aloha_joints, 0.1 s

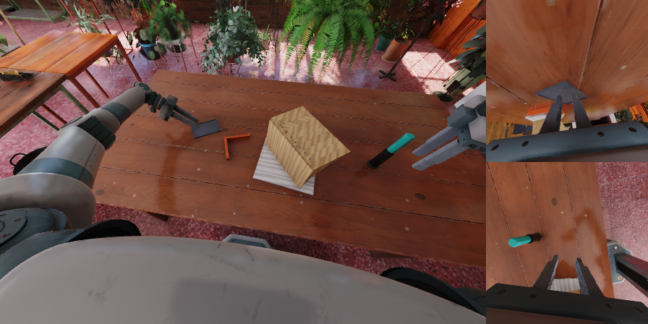R joints 106 80 -98 121 -83 96 -27, 453 -458 258, 0 0 -100, -93 36 0, 44. L joints 58 42 -60 43 120 -81 81, 706 355 36, 6 -77 -64, 100 7 0, 24. Torso joints 700. Base. Camera 123 10 651, 52 8 -85, 15 -99 0
[1.006, 0.733, -1.050, 0.748, 2.093, -1.416, 1.409, 0.19, 1.857, 1.389, -1.707, 2.110, -1.455, 1.667, -0.478, 0.34, 0.700, 0.000, 0.000, 0.000]

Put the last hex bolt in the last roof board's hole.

[1.007, 0.730, -1.051, 0.741, 2.092, -1.417, 1.407, 0.09, 1.857, 1.389, -1.707, 2.109, -1.455, 1.667, -0.478, 0.34, 0.700, 0.000, 0.000, 0.000]
